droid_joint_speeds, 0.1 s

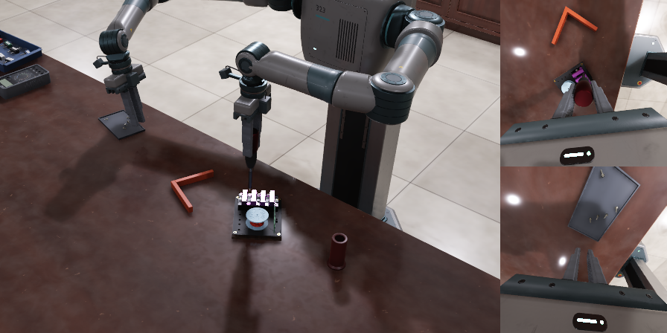R joints 71 73 -82 100 -82 75 -71, 532 -445 64, -2 28 -96, -100 -10 -1, 18. L joints 94 22 -88 104 -86 92 6, 562 37 198, 0 0 -100, -97 -25 0, 37. Torso joints 660. Base. Camera 1709 943 1217, -63 -50 -60, -63 77 2

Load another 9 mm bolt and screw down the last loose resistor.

[-0.07, 0.03, -0.05, -0.09, -0.27, -0.02, -0.13, 0.86, 0.00, 0.00, 0.00, 0.00, 0.00, 0.00, 0.00, 0.78, 0.000, 0.000, 0.000, 0.00]
